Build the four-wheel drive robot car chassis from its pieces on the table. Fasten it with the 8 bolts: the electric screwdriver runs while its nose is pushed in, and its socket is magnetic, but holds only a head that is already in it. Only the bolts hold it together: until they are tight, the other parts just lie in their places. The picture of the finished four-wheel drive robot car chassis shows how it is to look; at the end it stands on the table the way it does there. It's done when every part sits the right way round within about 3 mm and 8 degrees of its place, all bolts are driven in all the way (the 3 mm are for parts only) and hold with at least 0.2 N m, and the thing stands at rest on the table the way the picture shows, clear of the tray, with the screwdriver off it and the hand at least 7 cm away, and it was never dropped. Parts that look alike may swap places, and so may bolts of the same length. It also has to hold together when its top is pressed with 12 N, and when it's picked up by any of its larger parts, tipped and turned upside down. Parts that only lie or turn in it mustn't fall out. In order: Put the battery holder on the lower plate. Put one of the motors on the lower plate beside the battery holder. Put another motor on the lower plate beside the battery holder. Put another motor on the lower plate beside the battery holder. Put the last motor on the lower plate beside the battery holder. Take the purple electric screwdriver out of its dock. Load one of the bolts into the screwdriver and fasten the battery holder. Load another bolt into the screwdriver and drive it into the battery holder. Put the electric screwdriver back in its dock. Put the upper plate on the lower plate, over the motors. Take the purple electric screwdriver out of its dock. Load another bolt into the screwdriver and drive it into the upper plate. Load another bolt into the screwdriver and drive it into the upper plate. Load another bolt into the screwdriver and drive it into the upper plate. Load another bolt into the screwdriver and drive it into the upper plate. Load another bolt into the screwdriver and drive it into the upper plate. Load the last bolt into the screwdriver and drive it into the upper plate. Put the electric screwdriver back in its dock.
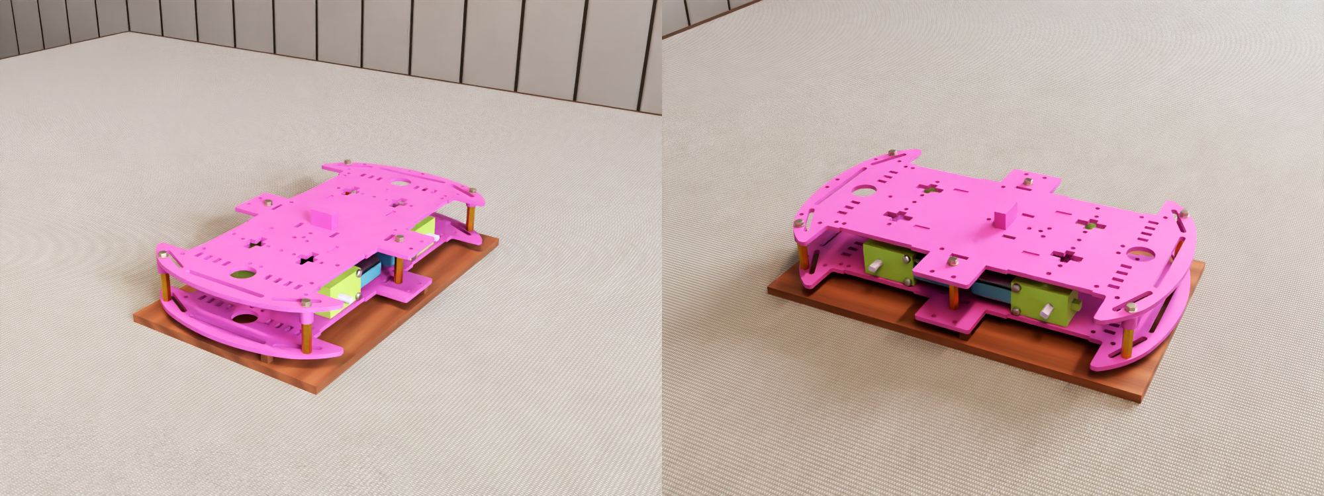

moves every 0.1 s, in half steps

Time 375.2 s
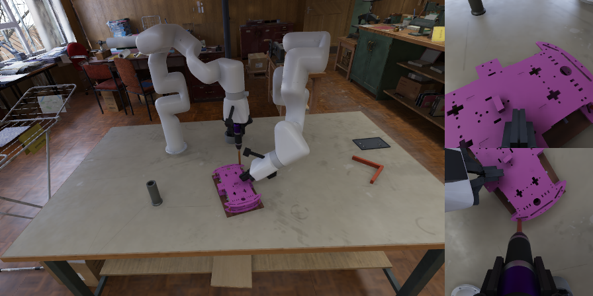C533 R505624468502600500407502537031e425539535 L508663439423562517524503597000e571546496

R500496502
R500488502
R500480500
R502464498
R500450498
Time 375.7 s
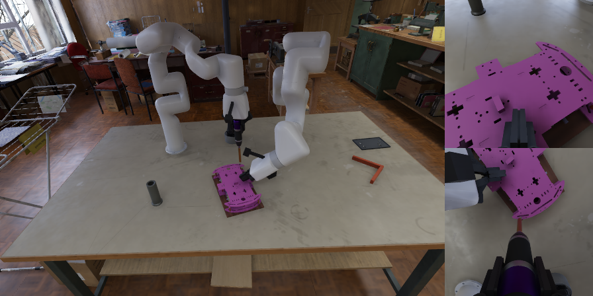C533 R505620468503600499407503537031e424539537 L508663439423562517524503597000e571546496

R498450500 L500496500
R498454500 L500476500
R496470502 L512456503502498498514
L539448514508492493509
R503496492500500498500 L568462526515486487500
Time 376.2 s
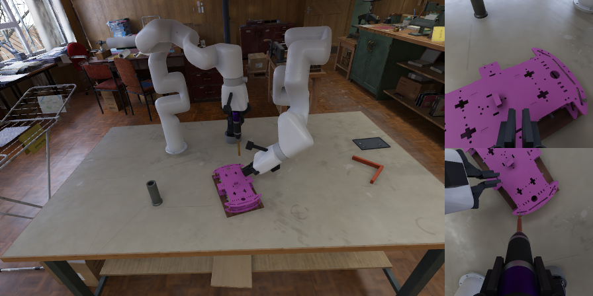C533 R505611468503600499407503537031e423539539 L511656440424563517521500598006e575543503

R508500473502500494500 L585480537521482485500
R513498451503500488500 L595500542525480482500
R520496431503500482500 L603508547525478480500
R525494418503500478500 L599506544523480482500
R528494410504500476500 L605510543525478482500
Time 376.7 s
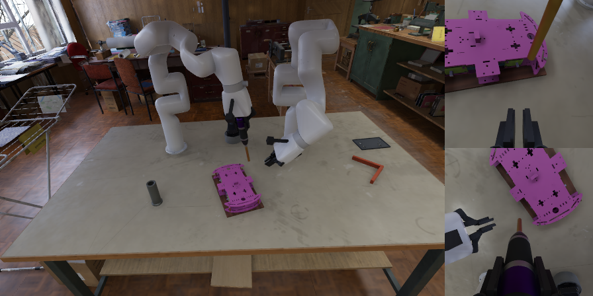C533 R510611452517598502408515537031e425539529 L539654452432572516498476597008e583539519

R526498408504500474500 L601510540523480482500
R530500408502500474500 L601510542523478480500
R530500410502500474500 L599510542523478480500
R530496412504500474500 L601510540521476481500
R527492414504500476500 L599508538521476481500
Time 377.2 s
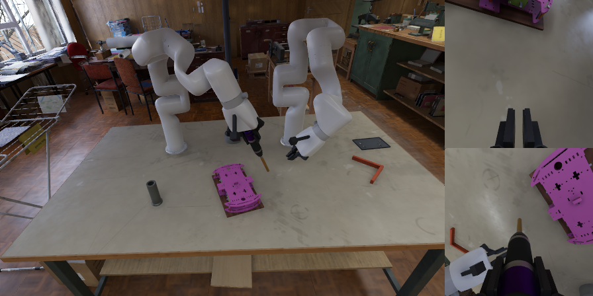C533 R517610428539592506414534537031e428542510 L566657463441579517472460587008e586539531

R525494420503500478500 L601508538521476481500e508502530
R520494431503500480500 L601506538519476481500
R514496445501502484500 L601506538519476479500
R508498463501502490500 L599506538519474479500
R507496486 L605506537519474479500
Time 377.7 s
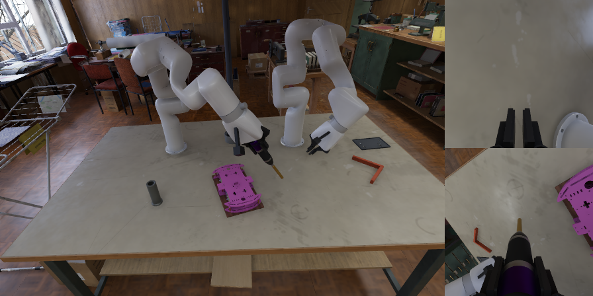C533 R521610413551586508419545539031e430548496 L591659473451585518446454570008e587540538

L609506539517474481500
L607506539517474481500
L601506540517472479500
L603504539515472479500
L601506538513472479500
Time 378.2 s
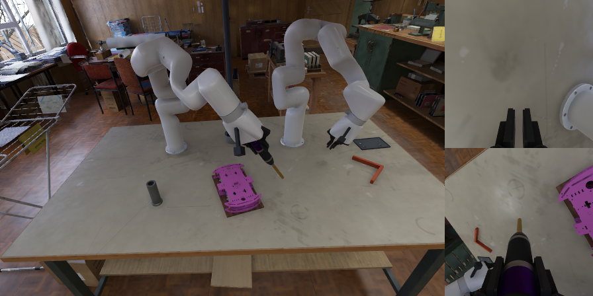C533 R521610413551586508419545539031e430548496 L619660483461590518423457547008e586539536

L603508537513472479500
L605510537513472479500
L607510537513472479500
L605508539511470479500
L605506541511470479500
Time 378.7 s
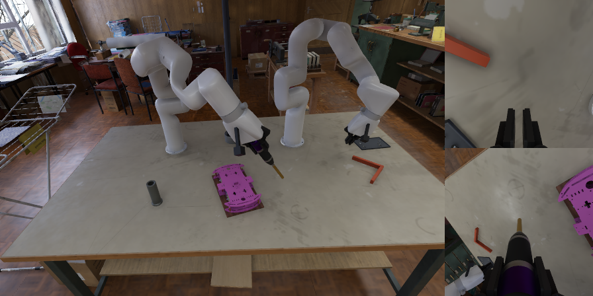C533 R521610413551586508419545539031e430548496 L643663493471594519408467523008e590539528

L605504543509470479500
L601504546509470479500
L603504549507468480500
L597504540505470480500
L597504538505470480500
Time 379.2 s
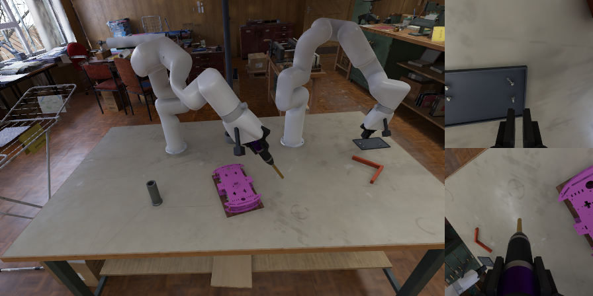C533 R521609413551586508419545539031e430548496 L672664505483597518402484491008e598541518

L603504541507470480500
L597508542507472480500
L589514536505474482500
L570524530503478486500
L535532514501490492500
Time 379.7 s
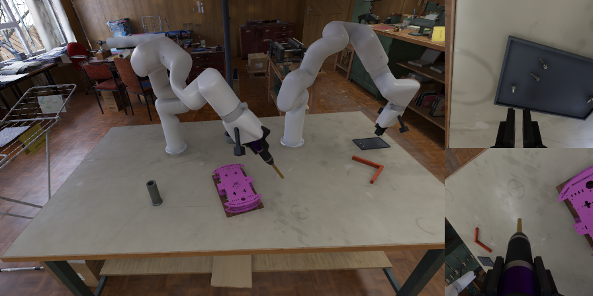C533 R521609413551586508419545539031e430548496 L693668515492598520406499467008e610547507

L510530503
L500518498
hold
hold
hold
hold
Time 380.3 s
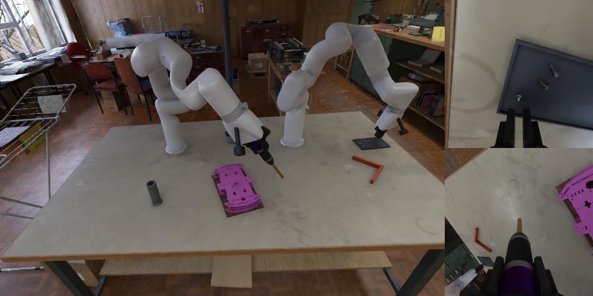C533 R522610413551586508419545539031e430548496 L694671515493598520405500468008e613548505

hold
L500500500
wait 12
L500504500500502500500
L502516500500508500500
L500524500498512500500
L500520498
L502510500500504500500
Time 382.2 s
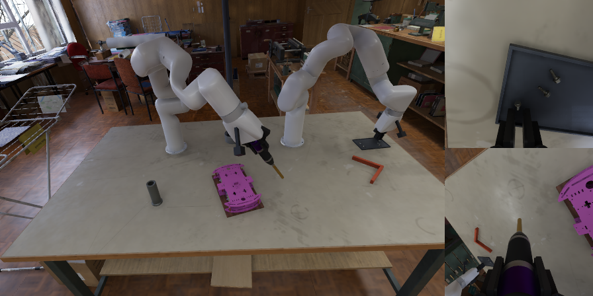C533 R521610413551586508419545539031e430548496 L694674515494598519404500473008e615550504

L500508496
L500506500
L498506498
L498508498
hold
L498510498500500500495
hold
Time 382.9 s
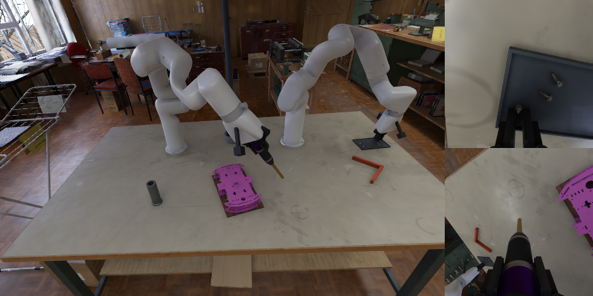C533 R521609413551586508419545539031e430548496 L694675515495598520403500474008e615550503

hold
hold
L498510498
hold
hold
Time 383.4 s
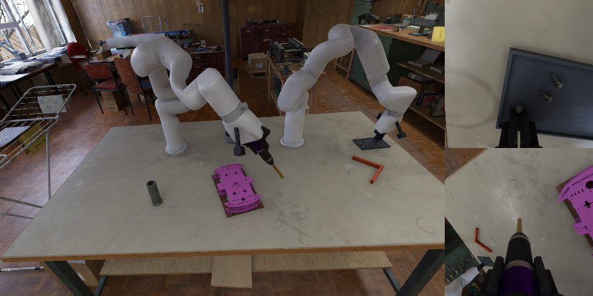C533 R521610413551586508419545539031e430548496 L694675515495598519403500474002e615550503

hold
L498506498
L498498498
L498488498
L500482500
L502482502
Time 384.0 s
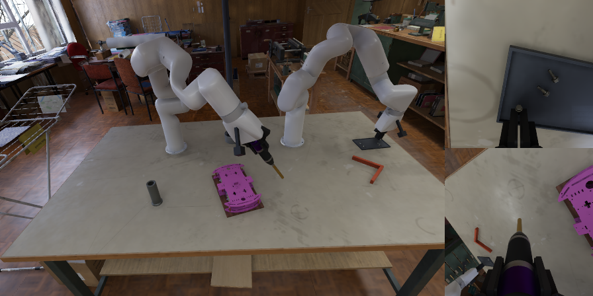C533 R521610413551586508419545539031e430548496 L694673515495598520403500474002e614549504

hold
L500496500
hold
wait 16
L498492498
L492474493498502500500
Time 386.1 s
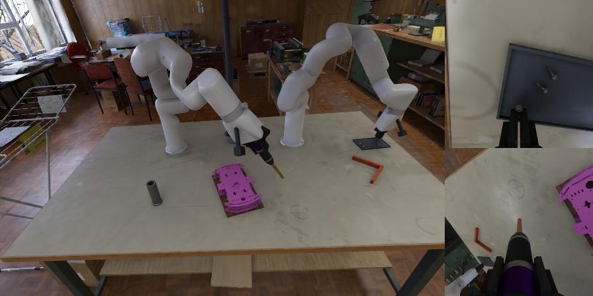C533 R521610413551586508419545539031e430548496 L694672515494598520403500474002e613548505

L477466479496508502500
L449474461492518507500
L424488445489526511500
L418492441487528509500
L412492438485528511500
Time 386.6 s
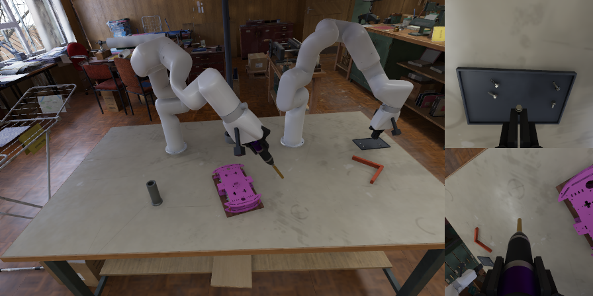C533 R522610413551586508419545539031e430548496 L680666504492599513401493491002e602542515

L410490436485528511500
L412490436485528511500
L410492436485528511500
L410494438485528511500
L414494439485528511500
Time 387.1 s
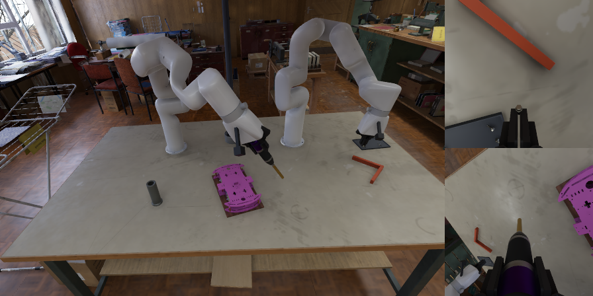C533 R521610413551586508419545539031e430548496 L656664487485599502403485518002e591539527

L412494436485530511500
L412492436485528511500
L410490434485528511500
L412490436485526511500
L414490435485528511500
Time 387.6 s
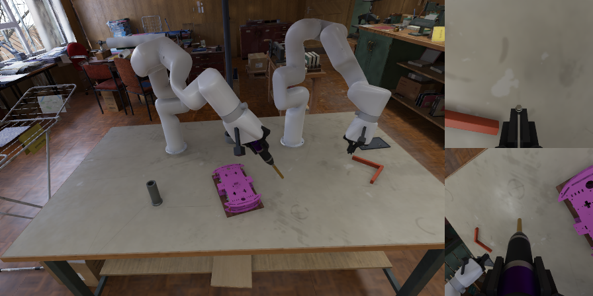C533 R521610413551586508419545539031e430548496 L635662472477597495412481543002e587539533

L416488437485528511500
L414490439485528511500
L412488438485528511500
L410488438485528509500
L412488440483528509500
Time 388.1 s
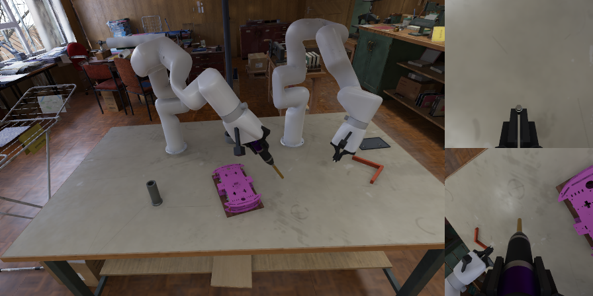C533 R521610413551586508419545539031e430548496 L609659454465593490430481568002e587539534

L412492440483528511500
L418492439485528511500
L420492439485528511500
L420492437485528511500
L416494439485528511500
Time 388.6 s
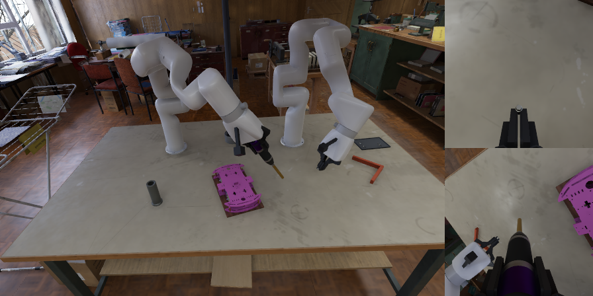C533 R521609413551586508419545539031e430548496 L587656438454588488452486586002e587539525

L412492442485528511500
L410490440485528511500
L412490438485528509500
L414492443485526509500
L419492455488518507500
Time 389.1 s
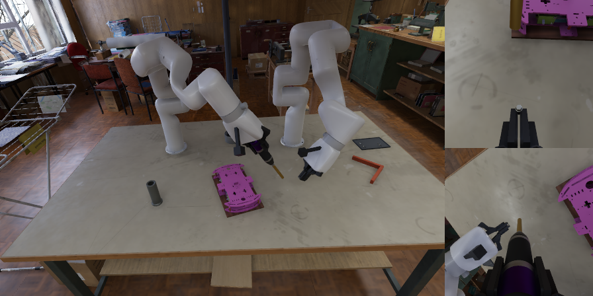C533 R521610413551586508419545539031e430548496 L563654423443582490477495597002e584540511

L430492468492510505500
L443494480496504502500
L463496490
hold
L498498498
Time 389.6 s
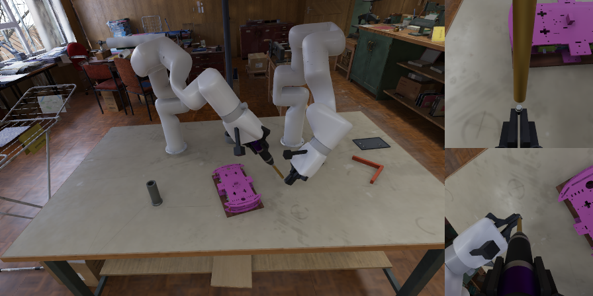C533 R521609413551586508419545539031e430548496 L550653418441580491481498598002e581541508

hold
hold
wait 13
L500496500
L498490498496502500500
L494484498494504498500
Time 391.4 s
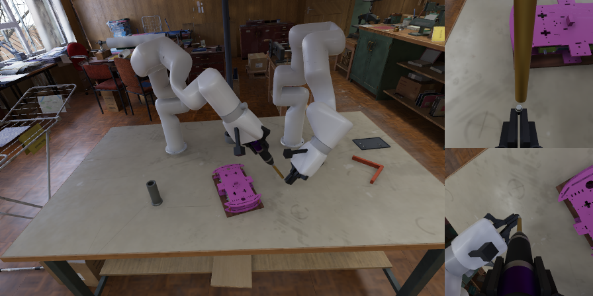C533 R521610413551586508419545539031e430548496 L550651417441580489482500598002e581541509

L492484499494504498500
L492486499496504500500
L496490500498502500500
L498492498
hold
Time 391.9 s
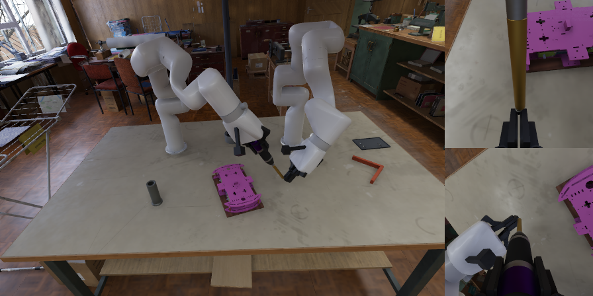C533 R521610413551586508419545539031e430548496 L549648417441580488484503599002e582540511

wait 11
L498498500
hold
L498498500
hold
hold
L500498500
hold
hold
hold
hold
hold
hold
hold
hold
hold
hold
L500502500
L500504502
L500500502
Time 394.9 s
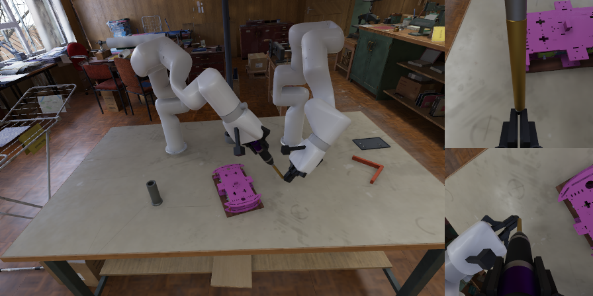C533 R521610414551586508419545539031e430548496 L548649417441580489484503599002e581540511

R500498500500502498500 L498496502
R500498500510518501500
R500498500524540504500
R500500500530550504500 L498500502
R498500500530554504500 L498500500
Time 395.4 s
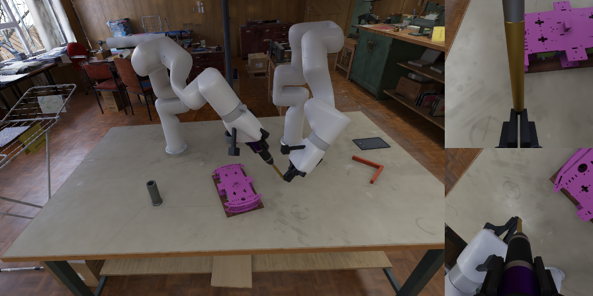C533 R521609413551586508431536563031e430548496 L548648418441580489484502599002e582540512

R500500502530552504500
R502498502530552506500 L500500502
R502498500530552504500 L500500502
R500498500530552504500
R500498500530552504500 L500502502
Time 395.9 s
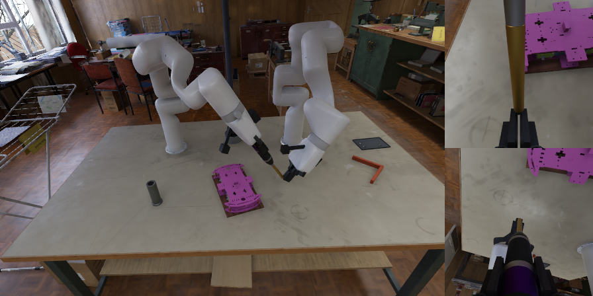C533 R521610414551586507469510595031e431547498 L548648418441580489484503599002e582540512

R500496498528544504500
R500496498514522501500 L500500502
R498496498500498498500 L500498500
R500496500492486497500
R500496500492486497500 L498498500
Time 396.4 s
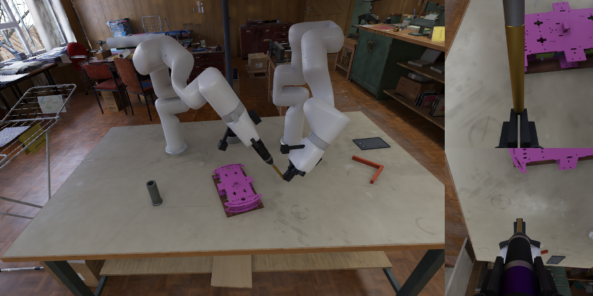C533 R521609414551586508483501598031e432548497 L548648418441580488484502599002e582540512

R500496500494492498500
hold
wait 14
L500498500
L500500500500500500514
L498500500500500500507
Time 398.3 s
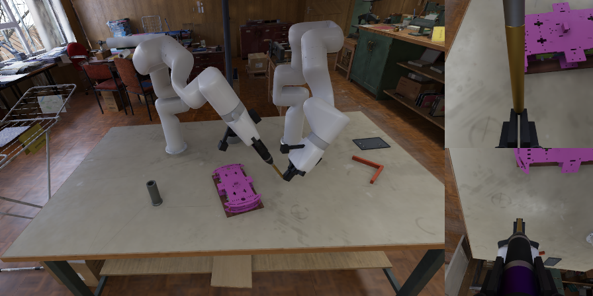C533 R521609414551586508479504598031e432548497 L548648418441580488484502599002e582540512

R500498500500500498500
hold
L502500498
R496492500 L508494499
R490484501 L514486501
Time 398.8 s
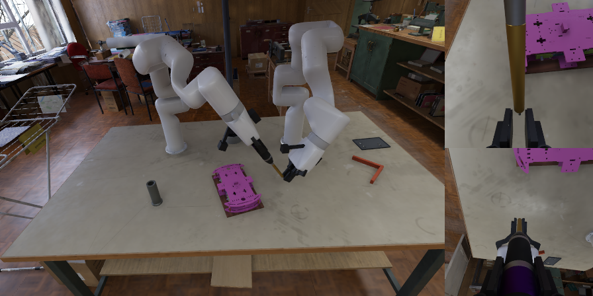C533 R521609414551585508479504598031e431547498 L548647418441580489484502599013e582540512

R488476499 L518478501
R488478497 L516478503
R492486499 L512482501
hold
hold
hold
